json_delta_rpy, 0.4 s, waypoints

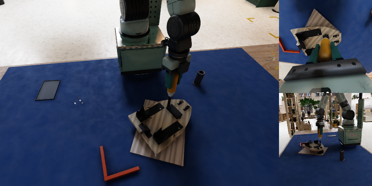R 346 77 213, 7 3 -100, -42 91 0, 35. Camera 740 -129 633, -65 12 -75, 16 99 2

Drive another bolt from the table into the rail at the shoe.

{"arm": {"position": {"x": -4.1, "y": -2.1, "z": 37.2}, "grip": 0.00}}
